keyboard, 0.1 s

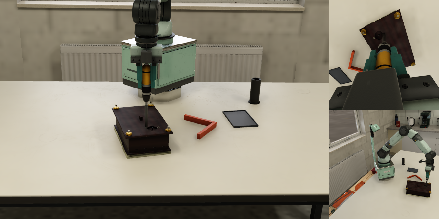R -48 477 1390, 0 100 -1, -100 0 -3, 30. Camera 710, 1 38 93, 100 -2 0

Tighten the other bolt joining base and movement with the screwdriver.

> d1 f1 x30
